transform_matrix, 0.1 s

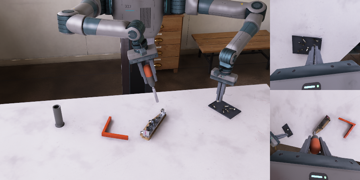R 632 50 261, -1 27 -96, 2 -96 -27, 35. L 501 436 45, 2 -2 -100, -61 -79 0, 4. Base. Camera 1829 -33 1032, -82 1 -57, 1 100 -1
right matrix: 1.000 0.021 -0.015 0.632 0.024 -0.962 0.271 0.050 -0.009 -0.271 -0.962 0.261; gripper: 0.035
left matrix: 0.794 -0.608 0.025 0.501 -0.608 -0.794 -0.024 0.436 0.034 0.004 -0.999 0.045; gripper: 0.004
base: 0.000 0.000 0.000

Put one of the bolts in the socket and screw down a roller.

right matrix: 1.000 0.021 -0.015 0.633 0.024 -0.962 0.271 0.049 -0.008 -0.272 -0.962 0.260; gripper: 0.025
left matrix: 0.654 -0.744 0.138 0.524 -0.724 -0.669 -0.168 0.392 0.217 0.010 -0.976 0.076; gripper: 0.000
